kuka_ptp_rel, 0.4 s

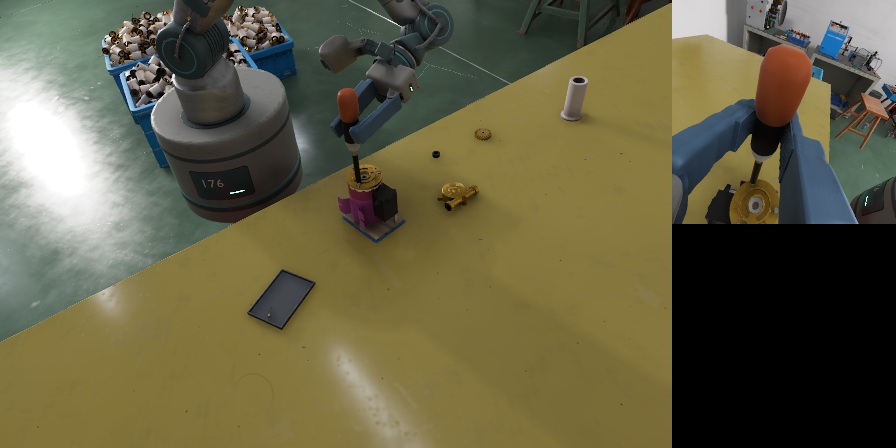R joints -70 33 107 -59 91 -35, 376 329 246, 66 -67 -33, -71 -70 0, 28. Torso joints 109. Base. Camera 1142 394 781, -70 -10 -71, -1 99 -13

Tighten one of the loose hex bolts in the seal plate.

PTP_REL {A1 0.01, A2 0.50, A3 0.13, A4 -0.01, A5 -0.33, A6 0.53}
GRIP(0.0)
